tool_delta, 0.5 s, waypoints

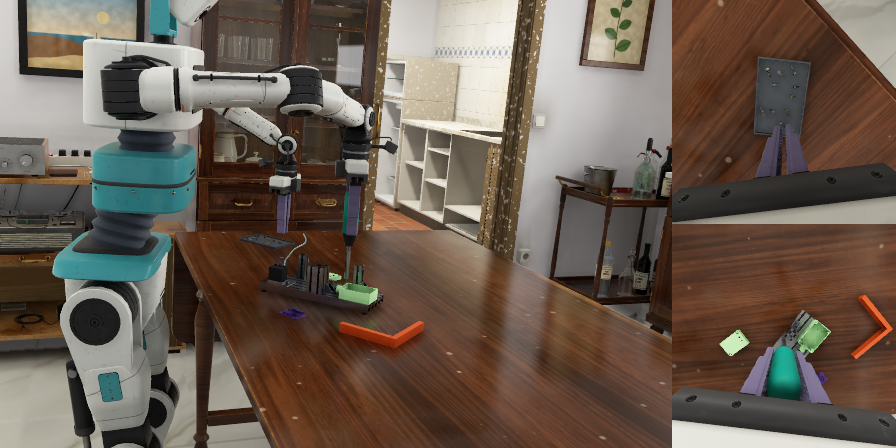R 60 358 1620, 1 100 0, 8 0 -100, 37. L -129 482 2095, 0 100 0, 35 0 94, 7. Base. Camera 1292, 2 21 98, 100 -7 0

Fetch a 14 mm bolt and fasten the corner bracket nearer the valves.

R500500499500500500464 L513514502500499468501 B500500500
